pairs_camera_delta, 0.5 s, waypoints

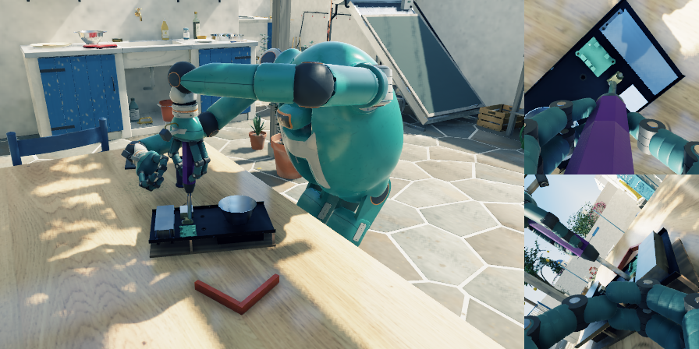R -289 8 1185, 52 34 -78, -54 84 1, 0, tips 0 -5 129, 12 4 130, -12 4 130. L -183 -4 1043, -2 92 38, -83 -23 51, 22, tips 0 19 144, 12 -21 146, -12 -20 146. Base. Camera 590, 1 -92 -39

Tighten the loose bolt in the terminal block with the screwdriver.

R: position x=+0 y=+0 z=+0 thumb thumb_x=+0 thumb_y=+1 thumb_z=-1 index index_x=+0 index_y=-2 index_z=-1 middle middle_x=+0 middle_y=-1 middle_z=-1 | L: position x=+0 y=+5 z=+1 rotation rx=+0.0 ry=+0.1 rz=-0.3 grip=-15 thumb thumb_x=+0 thumb_y=-16 thumb_z=-7 index index_x=+0 index_y=+16 index_z=-5 middle middle_x=+0 middle_y=+12 middle_z=-4
